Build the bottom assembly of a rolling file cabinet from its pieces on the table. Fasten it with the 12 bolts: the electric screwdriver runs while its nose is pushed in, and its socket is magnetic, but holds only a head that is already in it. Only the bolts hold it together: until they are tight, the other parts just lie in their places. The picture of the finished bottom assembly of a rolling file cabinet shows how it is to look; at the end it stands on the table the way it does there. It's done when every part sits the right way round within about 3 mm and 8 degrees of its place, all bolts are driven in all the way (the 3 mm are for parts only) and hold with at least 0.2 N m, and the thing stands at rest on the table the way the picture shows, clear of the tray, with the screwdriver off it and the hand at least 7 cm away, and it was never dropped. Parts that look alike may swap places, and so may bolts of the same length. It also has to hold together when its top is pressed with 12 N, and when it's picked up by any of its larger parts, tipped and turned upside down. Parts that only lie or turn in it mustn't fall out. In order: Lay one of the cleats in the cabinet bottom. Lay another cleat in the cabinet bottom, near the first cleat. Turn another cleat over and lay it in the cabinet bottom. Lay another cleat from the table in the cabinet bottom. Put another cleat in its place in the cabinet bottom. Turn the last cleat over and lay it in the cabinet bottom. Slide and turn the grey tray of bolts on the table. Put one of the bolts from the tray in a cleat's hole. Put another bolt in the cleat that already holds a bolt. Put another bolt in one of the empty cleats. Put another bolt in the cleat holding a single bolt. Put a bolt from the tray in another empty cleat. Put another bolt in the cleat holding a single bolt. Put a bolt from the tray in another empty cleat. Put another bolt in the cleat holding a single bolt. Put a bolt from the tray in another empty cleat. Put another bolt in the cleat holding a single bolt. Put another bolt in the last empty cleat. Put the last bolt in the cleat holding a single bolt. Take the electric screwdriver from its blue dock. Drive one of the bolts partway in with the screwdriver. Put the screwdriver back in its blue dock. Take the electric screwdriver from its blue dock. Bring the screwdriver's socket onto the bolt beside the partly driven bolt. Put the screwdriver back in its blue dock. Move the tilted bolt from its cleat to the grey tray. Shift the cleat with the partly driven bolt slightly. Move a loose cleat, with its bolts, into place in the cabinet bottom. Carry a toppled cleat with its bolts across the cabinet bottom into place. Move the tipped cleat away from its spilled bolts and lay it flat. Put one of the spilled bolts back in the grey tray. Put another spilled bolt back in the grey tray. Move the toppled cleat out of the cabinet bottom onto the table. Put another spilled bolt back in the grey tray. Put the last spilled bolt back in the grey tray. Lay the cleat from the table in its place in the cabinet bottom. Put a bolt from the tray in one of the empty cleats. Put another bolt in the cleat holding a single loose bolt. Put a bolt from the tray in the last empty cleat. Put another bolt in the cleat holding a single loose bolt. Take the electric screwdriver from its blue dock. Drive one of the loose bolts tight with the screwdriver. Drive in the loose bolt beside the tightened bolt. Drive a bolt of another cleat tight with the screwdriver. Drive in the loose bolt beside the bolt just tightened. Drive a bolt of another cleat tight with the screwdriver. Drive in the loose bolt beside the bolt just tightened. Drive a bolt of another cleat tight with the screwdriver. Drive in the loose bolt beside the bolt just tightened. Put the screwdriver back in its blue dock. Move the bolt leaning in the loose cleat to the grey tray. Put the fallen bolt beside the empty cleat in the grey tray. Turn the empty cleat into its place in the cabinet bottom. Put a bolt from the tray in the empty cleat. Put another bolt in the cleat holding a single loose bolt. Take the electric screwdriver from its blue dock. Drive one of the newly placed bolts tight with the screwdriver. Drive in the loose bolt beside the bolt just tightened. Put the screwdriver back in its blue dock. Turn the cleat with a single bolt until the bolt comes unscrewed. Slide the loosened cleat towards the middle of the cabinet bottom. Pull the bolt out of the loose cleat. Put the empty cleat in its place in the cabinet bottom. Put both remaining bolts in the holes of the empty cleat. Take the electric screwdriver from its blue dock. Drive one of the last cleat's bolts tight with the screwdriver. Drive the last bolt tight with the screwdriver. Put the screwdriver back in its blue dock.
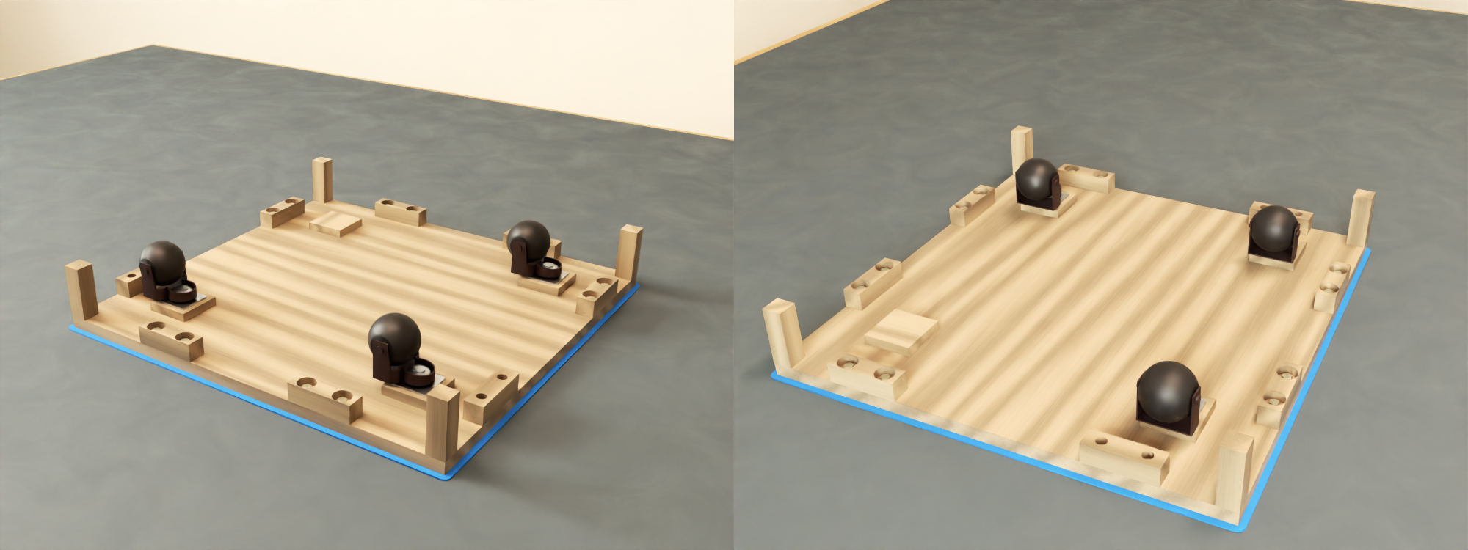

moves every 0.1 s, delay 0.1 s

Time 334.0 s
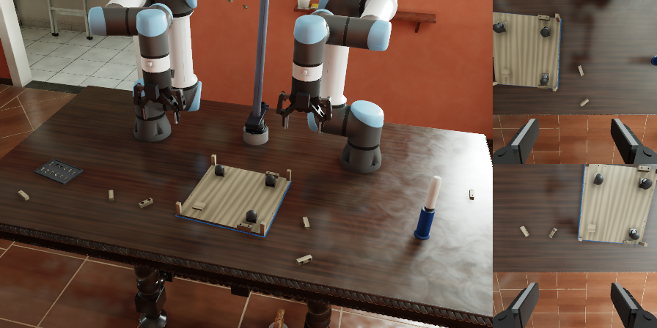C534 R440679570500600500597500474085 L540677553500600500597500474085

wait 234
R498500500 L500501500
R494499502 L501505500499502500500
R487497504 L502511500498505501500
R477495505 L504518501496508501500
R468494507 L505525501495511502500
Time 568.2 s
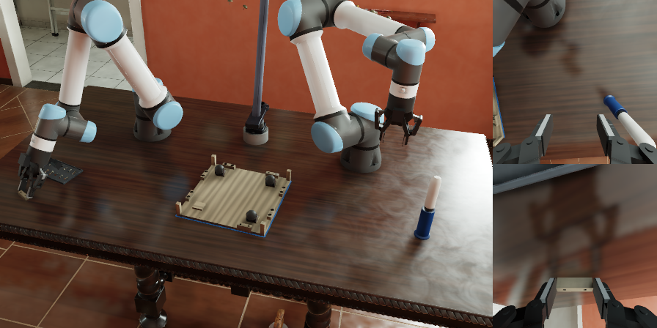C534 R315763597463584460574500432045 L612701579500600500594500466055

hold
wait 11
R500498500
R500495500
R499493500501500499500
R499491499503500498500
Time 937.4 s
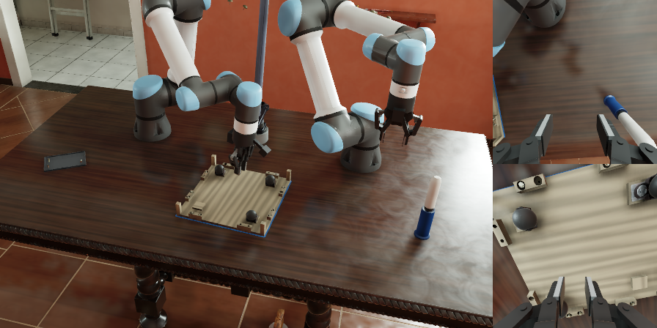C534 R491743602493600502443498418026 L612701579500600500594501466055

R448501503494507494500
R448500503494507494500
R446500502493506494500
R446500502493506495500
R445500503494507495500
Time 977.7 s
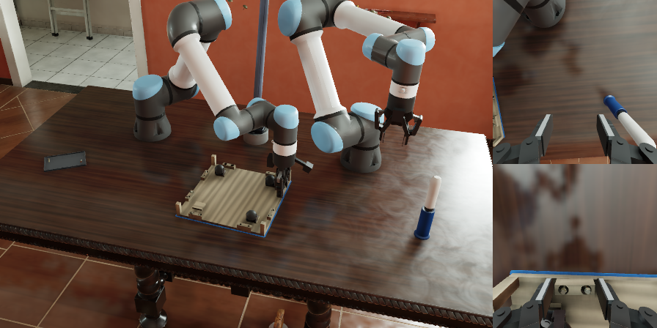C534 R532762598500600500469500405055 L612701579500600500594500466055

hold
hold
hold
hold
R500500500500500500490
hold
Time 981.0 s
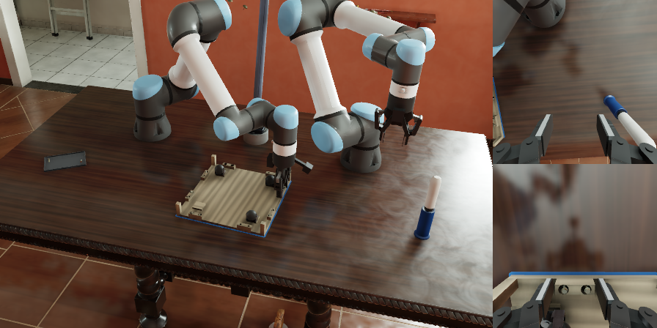C534 R532762598500600500466500406055 L612701579500600500594500466055

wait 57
R500499500
R500497500
R500493500
R499486500499499499500
R498479501499498499500
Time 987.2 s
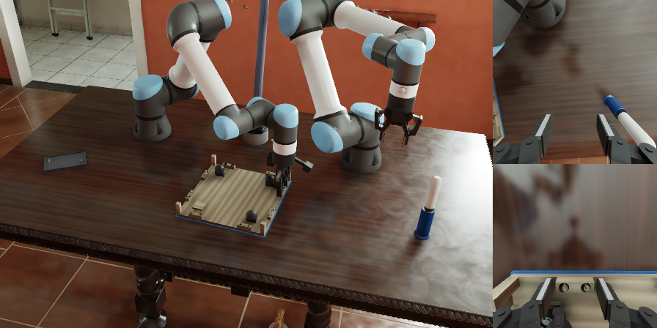C534 R532760598500600500466500406055 L612701579500600500594500466055

R496469502499495498500
R494461502499492496500
R489459502498490495500
R483463503498489494471
R474472505499488493500
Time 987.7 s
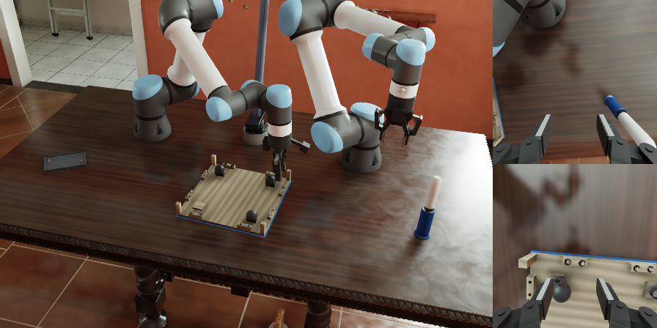C534 R528741599507600497479499402054 L612701579500600500594500466055

R466480507499487493500
R458490510499487494500
R452496512499487494500
R450500512500487494500
R448500511500487493500
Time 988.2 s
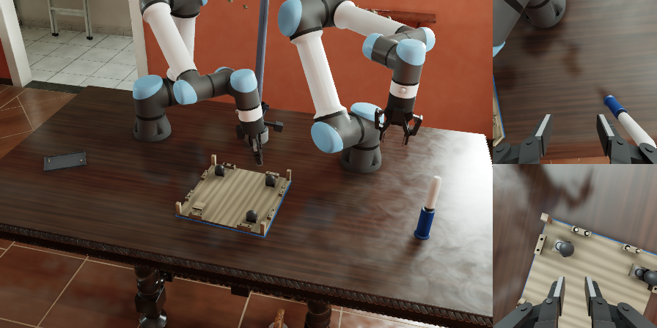C534 R507734604521598497503497400026 L612701579500600500594501466055

R448500510501487493500
R448500511501487494500
R448501512501487494500
R448501512502487494500
R448500513503487494500
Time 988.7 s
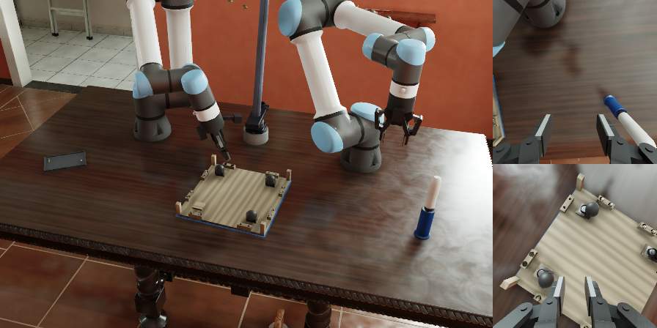C534 R479734610534594504527494404026 L612701579500600500594501466055

R449499513503487494500
R450499512503487495500
R450499512503486495500
R448500512504486495500
R447501512504486495500
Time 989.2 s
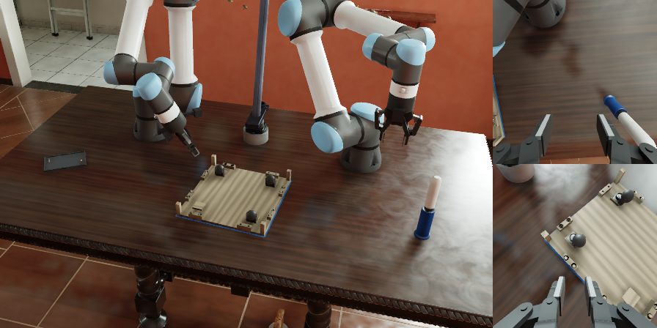C534 R451733617543589516549492413026 L612701579500600500594501466055

R447501513505486495500
R448501514505486495500
R448501513506486495500
R449500512506486495500
R448499512506486496500
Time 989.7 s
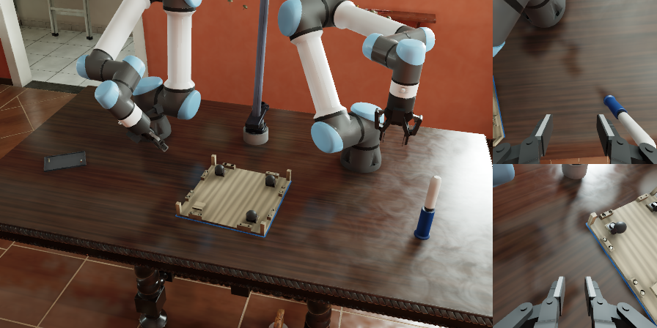C534 R423734625546582533568491427026 L612701579500600500594500466055

R447499513506486496500
R447500514506485496500
R446500514507485496500
R446499513507485497500
R445499513507485497500
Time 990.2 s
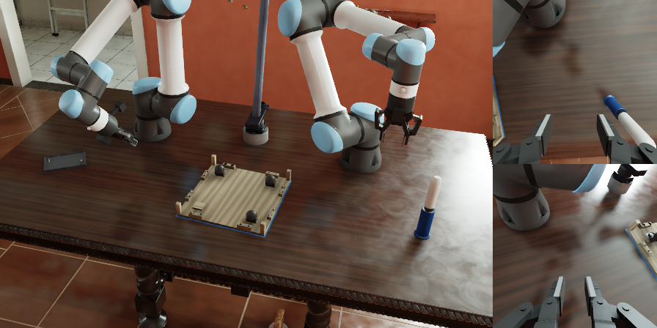C534 R395734632543574551583490446026 L612701579500600500594500466055

R445498513507486497500
R444498512508486497500
R446498512508485498500
R447501512508485498500
R454510511507485498500
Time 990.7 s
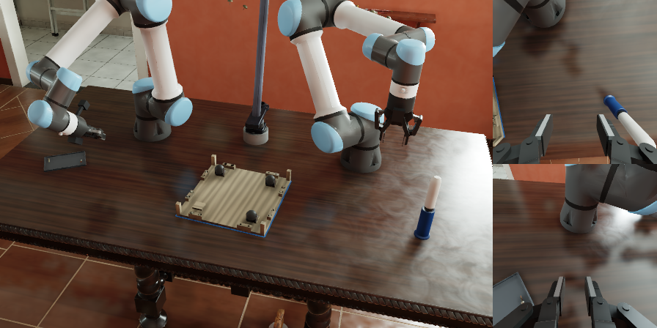C534 R366732640532565569594489467026 L612701579500600500594500466055

R461519510508485498500
R471529506508485499500
R479537503507485499500
R486539501506487500500
R491537500505489501500
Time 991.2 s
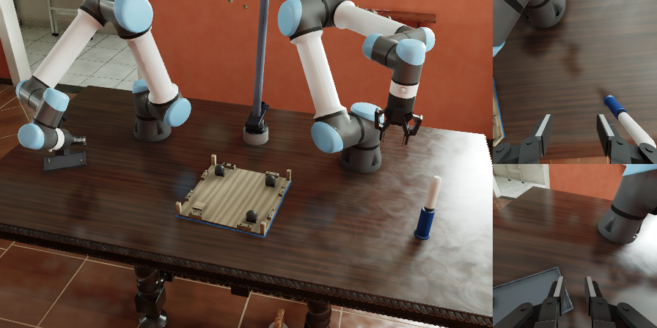C534 R350746644516554583599486490026 L612701579500600500594500466055

R495527500504492501500
R497518501502494500500
R498508500
R499503499500499501500
hold
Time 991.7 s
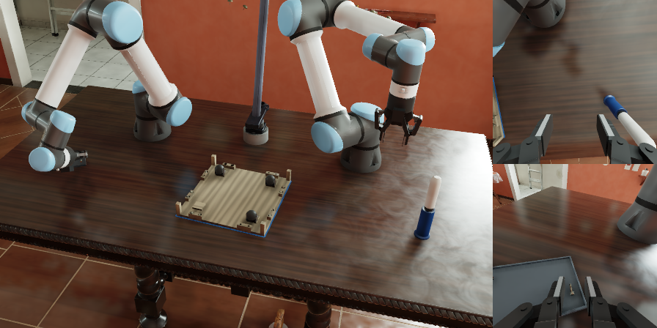C534 R348757644507550586599487499026 L612701579500600500594500466055

hold
hold
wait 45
R500500500500500500485
R500502501
R500505502
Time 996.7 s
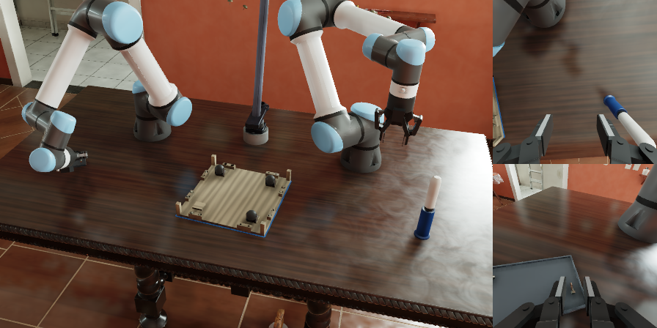C534 R348757644507550586599487499010 L612701579500600500594500466055

R500507503500499500500
R500508504
R500508502
R499507501
R499505500
